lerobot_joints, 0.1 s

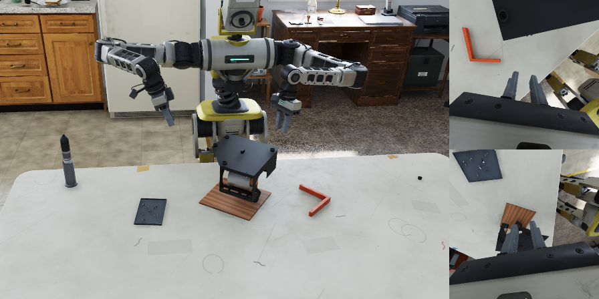R joints 129 76 -121 111 -62 82 -55, 378 -294 294, 1 34 -94, -100 4 0, 24. L joints 83 45 -79 125 -92 93 18, 353 124 229, 5 -9 -100, -88 -47 0, 24. Torso joints 426. Base. Camera 1886 -377 1037, -85 16 -49, 17 99 3
{"right_j1.pos": 129.4, "right_j2.pos": 76.0, "right_j3.pos": -120.9, "right_j4.pos": 111.5, "right_j5.pos": -62.3, "right_j6.pos": 82.1, "right_j7.pos": -55.1, "right_grip.pos": 22, "left_j1.pos": 83.2, "left_j2.pos": 45.1, "left_j3.pos": -78.7, "left_j4.pos": 125.4, "left_j5.pos": -91.9, "left_j6.pos": 92.5, "left_j7.pos": 17.7, "left_grip.pos": 22, "t1.pos": 425.9, "forward.pos": 0.0, "left.pos": 0.0, "turn_left.pos": 0.0}

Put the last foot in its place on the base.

{"right_j1.pos": 129.4, "right_j2.pos": 76.0, "right_j3.pos": -121.0, "right_j4.pos": 111.5, "right_j5.pos": -62.4, "right_j6.pos": 82.2, "right_j7.pos": -55.1, "right_grip.pos": 22, "left_j1.pos": 80.0, "left_j2.pos": 56.7, "left_j3.pos": -78.2, "left_j4.pos": 127.7, "left_j5.pos": -94.5, "left_j6.pos": 89.7, "left_j7.pos": 19.7, "left_grip.pos": 22, "t1.pos": 425.9, "forward.pos": 0.0, "left.pos": 0.0, "turn_left.pos": 0.0}
